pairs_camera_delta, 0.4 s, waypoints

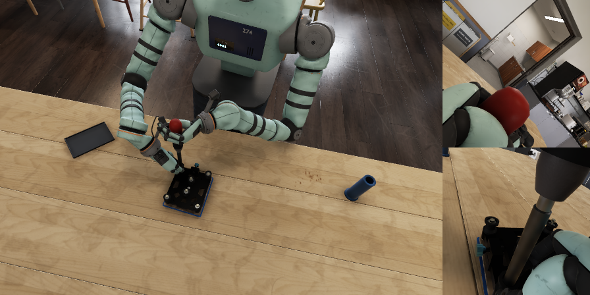R -136 65 842, 30 29 91, 55 72 -41, 5, tips 14 27 104, 13 50 105, 6 38 53. L -165 -54 679, -97 -20 -10, 13 -87 48, 0, tips 12 -44 98, 17 -32 100, 4 -31 98. Base. Camera 1554, 7 -54 -84

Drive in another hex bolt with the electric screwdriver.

R: position x=+0 y=+0 z=+0 grip=-5 thumb thumb_x=+1 thumb_y=+9 thumb_z=-3 index index_x=+1 index_y=-10 index_z=-3 middle middle_x=+0 middle_y=+0 middle_z=+0 | L: position x=+0 y=+3 z=+2 rotation rx=+0.0 ry=-0.3 rz=+0.3 thumb thumb_x=+6 thumb_y=-20 thumb_z=-12 index index_x=-2 index_y=+16 index_z=-12 middle middle_x=+0 middle_y=+0 middle_z=+0 | base forward=+0 left=+0 turn_left=+0.0
